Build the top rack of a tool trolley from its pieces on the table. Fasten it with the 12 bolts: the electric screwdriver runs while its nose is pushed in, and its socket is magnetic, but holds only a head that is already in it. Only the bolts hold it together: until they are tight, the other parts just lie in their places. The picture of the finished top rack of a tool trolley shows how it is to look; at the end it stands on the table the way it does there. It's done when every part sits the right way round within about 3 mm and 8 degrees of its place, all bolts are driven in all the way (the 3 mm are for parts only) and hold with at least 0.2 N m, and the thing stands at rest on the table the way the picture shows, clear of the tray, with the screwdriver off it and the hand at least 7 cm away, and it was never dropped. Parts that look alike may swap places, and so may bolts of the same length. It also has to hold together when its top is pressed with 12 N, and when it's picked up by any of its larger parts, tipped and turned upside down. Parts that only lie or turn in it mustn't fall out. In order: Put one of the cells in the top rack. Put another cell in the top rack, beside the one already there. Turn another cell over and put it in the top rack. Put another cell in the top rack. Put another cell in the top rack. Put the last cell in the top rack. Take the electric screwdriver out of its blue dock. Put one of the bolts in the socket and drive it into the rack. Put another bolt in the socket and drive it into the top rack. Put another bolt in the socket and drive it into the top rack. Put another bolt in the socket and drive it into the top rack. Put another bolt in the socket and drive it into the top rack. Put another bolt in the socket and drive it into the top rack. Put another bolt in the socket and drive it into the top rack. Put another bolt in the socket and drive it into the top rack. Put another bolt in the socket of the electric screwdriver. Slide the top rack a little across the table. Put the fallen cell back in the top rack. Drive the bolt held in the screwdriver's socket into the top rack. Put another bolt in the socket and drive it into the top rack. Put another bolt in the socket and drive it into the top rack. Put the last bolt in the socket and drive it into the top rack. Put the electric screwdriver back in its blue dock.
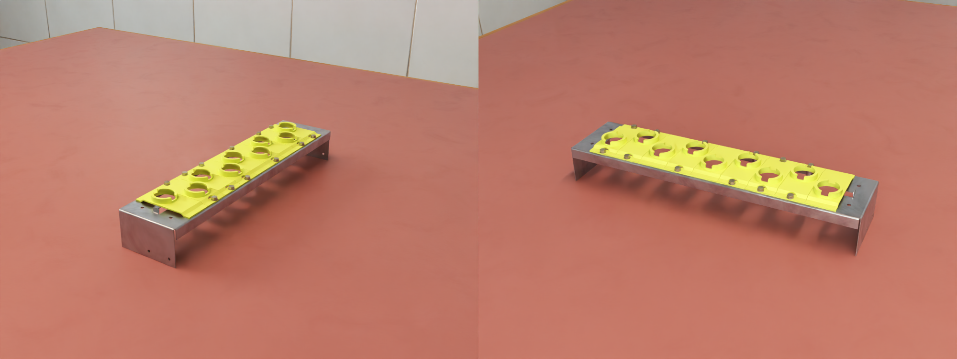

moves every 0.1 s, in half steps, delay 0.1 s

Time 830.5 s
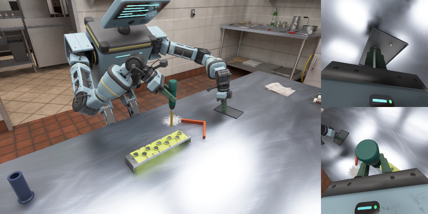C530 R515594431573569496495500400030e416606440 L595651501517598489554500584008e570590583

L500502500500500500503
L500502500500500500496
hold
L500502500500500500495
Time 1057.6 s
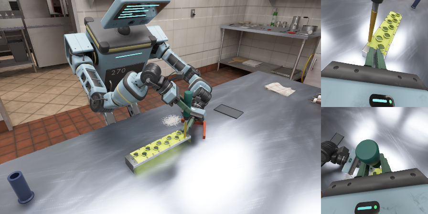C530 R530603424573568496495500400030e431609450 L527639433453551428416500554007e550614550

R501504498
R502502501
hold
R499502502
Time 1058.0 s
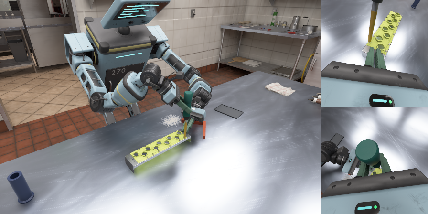C530 R530603424573568496495500400030e431609450 L527639433453551428416500554007e550614550

hold
R498500499
R499500497
R501502496
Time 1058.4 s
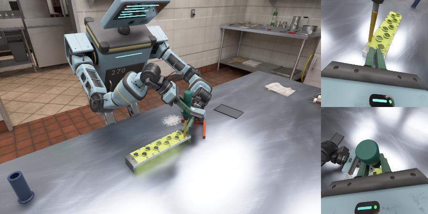C530 R530603424573568496495500400030e431610450 L527639433453551428416500554007e550614550

R502500497
hold
R502498501
hold
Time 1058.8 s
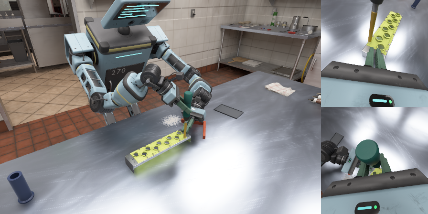C530 R530604424573569496495500400030e431609450 L527639433453551428416500554007e550614550

hold
hold
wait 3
R500500500501500498500
hold
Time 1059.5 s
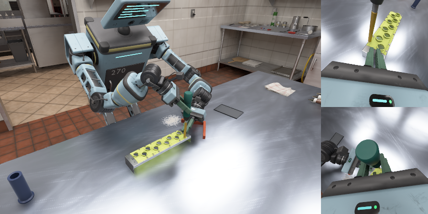C530 R530604424573569496495500400030e431609450 L527639433453551428416500554007e550614550

hold
hold
hold
hold
R501502498
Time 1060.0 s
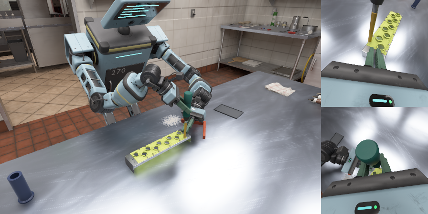C530 R530604424573568496495500400030e431610450 L527639433453551428416500554007e550614550

hold
R503502499
hold
R501500503
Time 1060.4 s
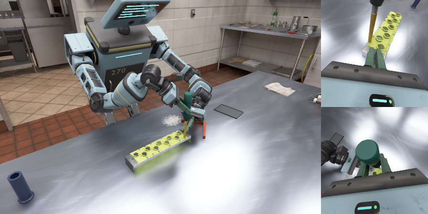C530 R530605424573569496495500400030e431610450 L527639433453551428416500554007e550614550

hold
R499502502
R498502499
R499504497
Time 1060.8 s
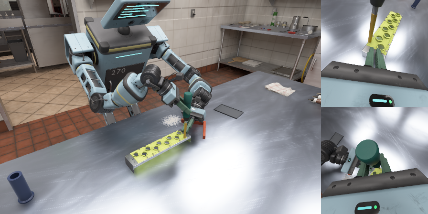C530 R530605424573568496495499400030e431610450 L527639433453551428416500554007e550614550

hold
R502504497
R504502498
R503502499
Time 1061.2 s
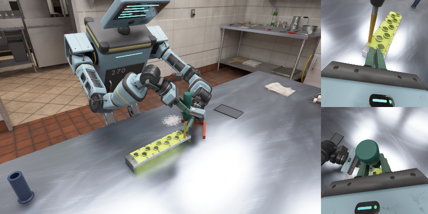C530 R530605424573568497495500400030e431610450 L527639433453551428416500554007e550614550

hold
R500500500
hold
hold
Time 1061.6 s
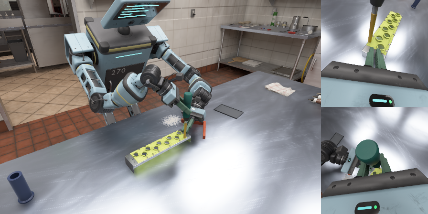C530 R530605424573568496495500400030e431610450 L527639433453551428416500554007e550614550

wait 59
R502504501
R502506501
R500510500
R501510498
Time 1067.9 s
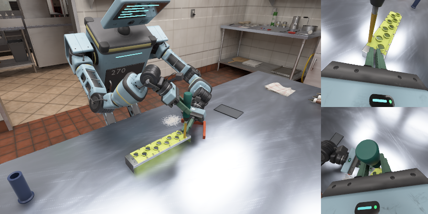C530 R530605424573568496495500400030e431610450 L527639433453551428416500554007e550614550

R501510498
R503510499
hold
R503510499
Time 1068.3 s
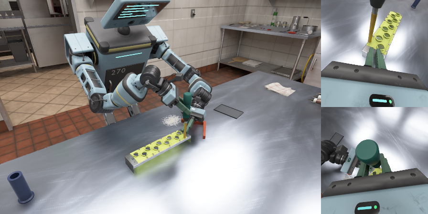C530 R530605424573568496495500400030e431611450 L527639433453551428416500554007e550614550

hold
R503512499
hold
hold
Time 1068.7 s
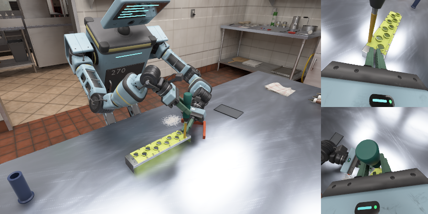C530 R530605424573568496495500400030e431611450 L527639433453551428416500554007e550614550

hold
hold
R501512498
hold
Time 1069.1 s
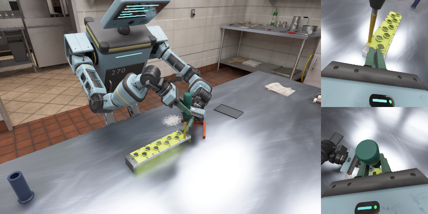C530 R530605424573568496495500400030e431611450 L527639433453551428416500554007e550614550

hold
hold
hold
hold
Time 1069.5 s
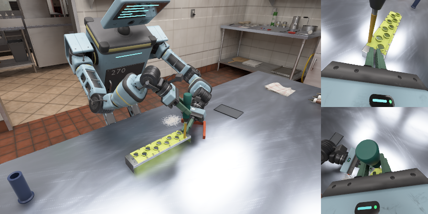C530 R530606424573568496495500400030e430611451 L527639433453551428416500554007e550614550

R503512499
hold
hold
R501512498
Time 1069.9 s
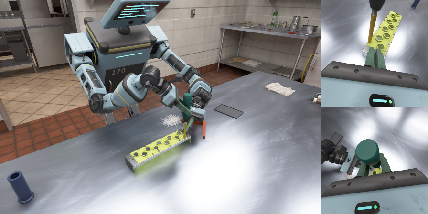C530 R530606424573568496495500400030e430611451 L527639433453551428416500554007e550614550

hold
hold
hold
R503512499
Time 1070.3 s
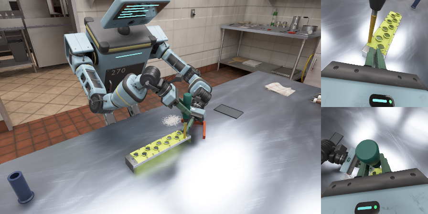C530 R530606424573568496495500400030e430611451 L527639433453551428416500554007e550614550

hold
hold
hold
R501512498
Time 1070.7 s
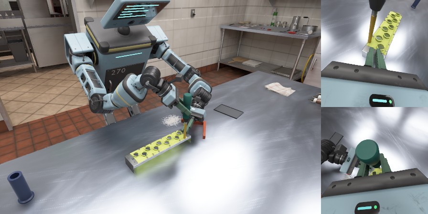C530 R530606424573568496495500400030e430611451 L527639433453551428416500554007e550614550

hold
hold
R503512499
hold
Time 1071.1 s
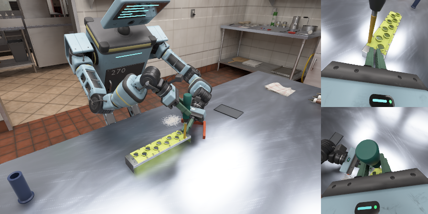C530 R530606424573568496495499400030e430611451 L527639433453551428416500554007e550614550

hold
hold
hold
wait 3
Re495500497
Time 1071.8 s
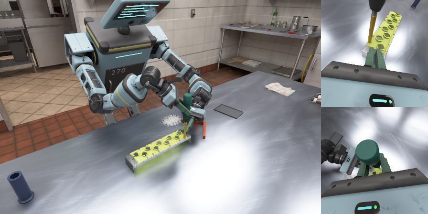C530 R530606424573568496495500400030e430611451 L527639433453551428416500554007e550614550

hold
R501512498
hold
hold
hold
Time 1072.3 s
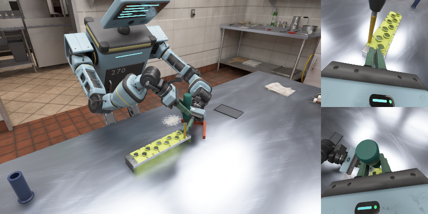C530 R530606424573568496495499400030e430611450 L527639433453551428416500554007e550614550

hold
hold
hold
hold
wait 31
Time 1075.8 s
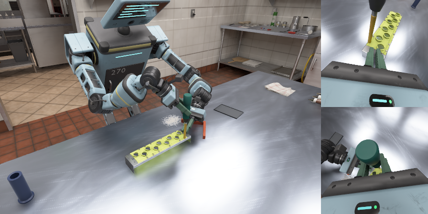C530 R530606424573568496495499400030e430611450 L527639433453551428416500554007e550614550

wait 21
R501510498
R503506499
R503500499
R501494498
R501488498
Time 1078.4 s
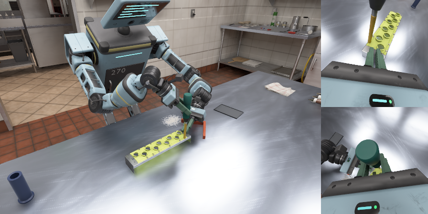C530 R530605424573568496495499400030e430610450 L527639433453551428416500554007e550614550

R501478498
R496468502
R491472503
R477478509
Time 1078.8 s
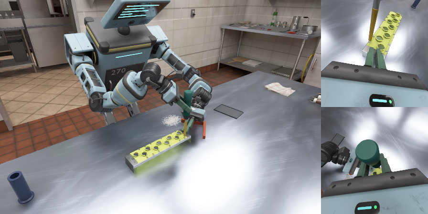C530 R530602424573568497495500400030e431608449 L527639433453551428416500554007e550614550

R461490519
R452500525
R450502524
R458508520
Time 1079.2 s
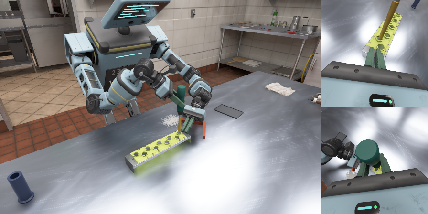C530 R522599428573568496495500400030e426612448 L527639433453551428416500554007e550614550

R468514515
R482516509
R493512503
R500508500
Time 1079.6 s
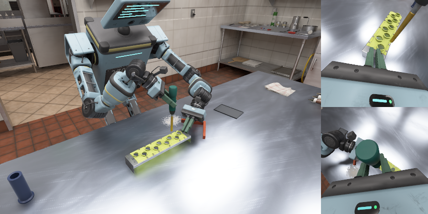C530 R515601432573568496495500400030e421617449 L527639433453551428416500554007e550614550

hold
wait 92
R501500498
R501504498
R501508498
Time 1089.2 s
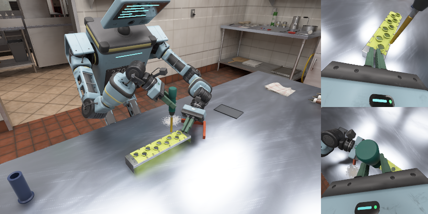C530 R515602432573568496495500400030e420617449 L527639433453551428416500554007e550614550

R499510497
R499508497
hold
R500502500
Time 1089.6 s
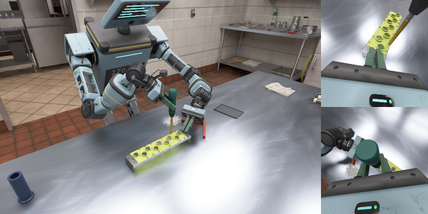C530 R515604431573568496495500400030e420618449 L527639433453551428416500554007e550614550

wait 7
R501500498
hold
R500502500
hold
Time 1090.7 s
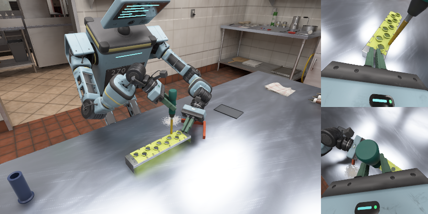C530 R515605431573568496495500400030e420618449 L527639433453551428416500554007e550614550

R499502497
hold
R501502498
R502502501
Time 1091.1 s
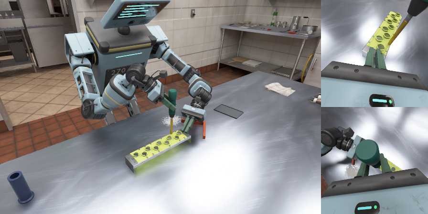C530 R515605431573568497495500400030e420619449 L527639433453551428416500554007e550614550

hold
R499500502
hold
R499500497
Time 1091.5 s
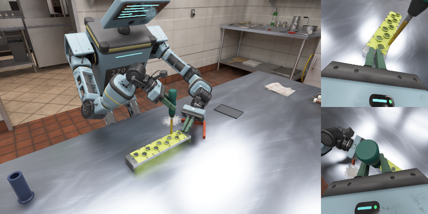C530 R515605432573568496495500400030e420619450 L527639433453551428416500554007e550614550

R499500497
R501500496
hold
R503500499
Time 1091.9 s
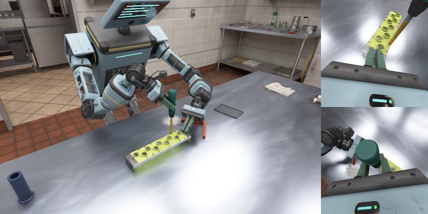C530 R515605431573568497495501400030e419619449 L527639433453551428416500554007e550614550

hold
hold
hold
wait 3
Re487492487
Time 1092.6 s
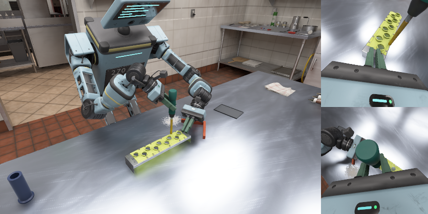C530 R515605431573569497495500400030e420618449 L527639433453551428416500554007e550614550

hold
hold
hold
R501502498
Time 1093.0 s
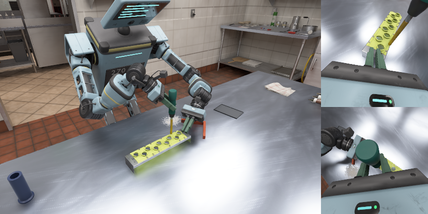C530 R515605431573569497495500400030e418617448 L527639433453551428416500554007e550614550

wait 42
R501504498
R501506498
R501508498
R501508498
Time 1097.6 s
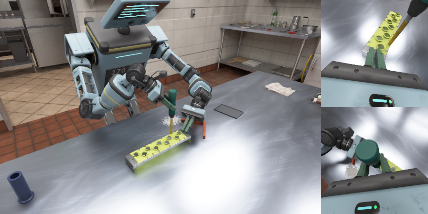C530 R515605431573568497495500400030e418618448 L527639433453551428416500554007e550614550

hold
R501508498
R501510498
hold
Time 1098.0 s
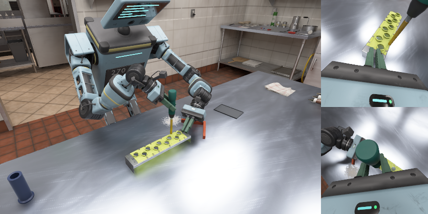C530 R515606431573568497495500400030e418618448 L527639433453551428416500554007e550614550

hold
R501508498
hold
R503508499
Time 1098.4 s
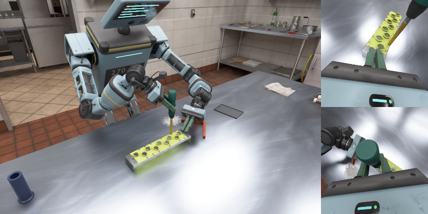C530 R515606431573568497495500400030e417618448 L527639433453551428416500554007e550614550

R503510499
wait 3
R502510497
hold
hold
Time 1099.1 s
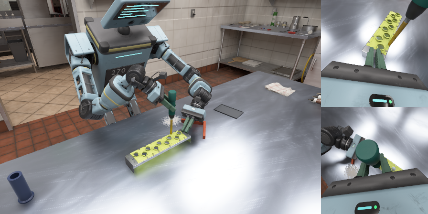C530 R515606431573568497495500400030e417618448 L527639433453551428416500554007e550614550

hold
hold
hold
R503510499
hold
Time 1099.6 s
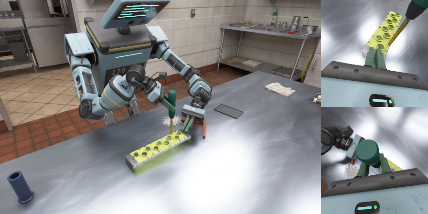C530 R515606431573568497495500400030e417618448 L527639433453551428416500554007e550614550

hold
hold
hold
hold
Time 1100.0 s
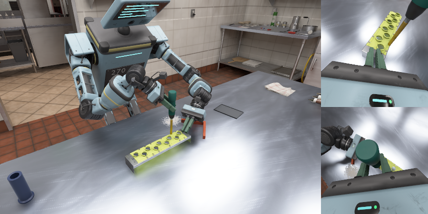C530 R515606432573568496495500400030e417618448 L527639433453551428416500554007e550614550

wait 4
Re488492489
hold
hold
hold
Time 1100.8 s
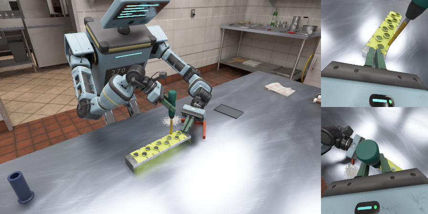C530 R515606431573568496495500400030e416617447 L527639433453551428416500554007e550614550

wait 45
R501510498
hold
hold
hold
hold
hold
hold
hold
hold
hold
hold
hold
hold
hold
hold
R504506498
R502502497
R501496498
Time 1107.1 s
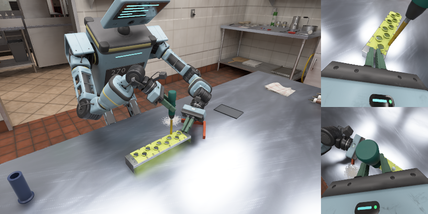C530 R515606431573568497495500400030e416617447 L527639433453551428416500554007e550614550

R501490498
R501480498
R499466497
R497456498
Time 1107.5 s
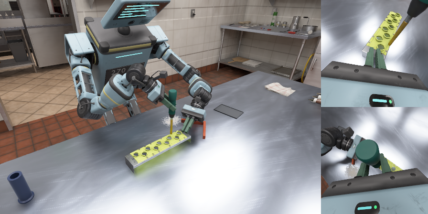C530 R515604431573568497495501400030e417615446 L527639433453551428416500554007e550614550

R487458491500502500500 L502508501
R469462482 L501502503
R450468471500504500500 L503494507
R433478463500506500500 L508482513
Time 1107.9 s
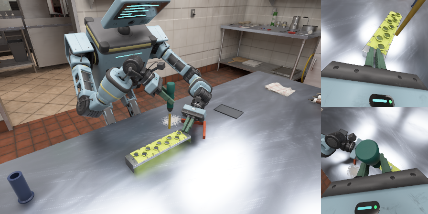C530 R512595429573568496494500400030e417611443 L528639433453551428416500554007e550614550

R422484458500506500500 L516466523
R416486453502506501500 L521458533
R412486448501506503500 L525452538
R410488447499506502500 L527446539
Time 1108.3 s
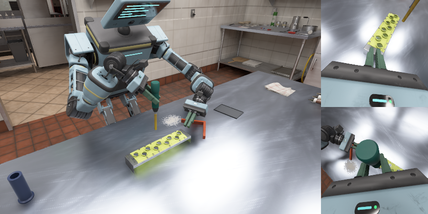C530 R495591420572569493489500401030e406611439 L531633438454552428416500554007e554612554

R409490449500506500500 L522442536
R409490449500508500500 L516440530
R410490447500508500500 L513440523
R410488447500506500500 L513444521
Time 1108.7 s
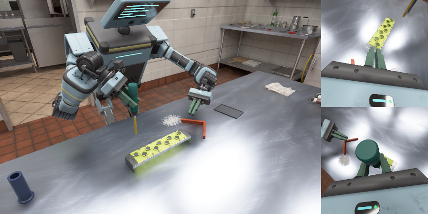C530 R475589409571569489484500401030e391610437 L536620446454552428416500554007e560607561

R411488450500506500500e448492499 L511452517
R414486452500508500500 L507468512
R417488452499508502500 L503482507
R413488449499506502500e431472499
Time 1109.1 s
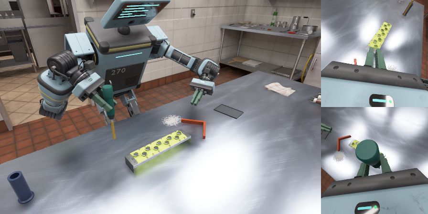C530 R455586398571569485479500402030e378608436 L538610449454552428416500554007e562603563

R411486450500506500500
R409484449500508500500 L500500500
R412488451500508500500
R416488453500506500500
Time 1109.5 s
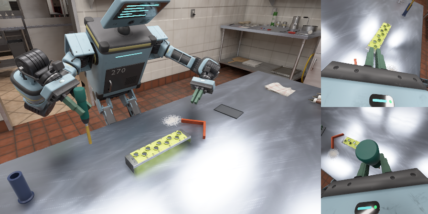C530 R436584387570569482474500403030e365603437 L538609450454552428416500554007e562602563

R416488453500506500500
R412486451500508500500
R409486449498508499500
R409488449498508499500
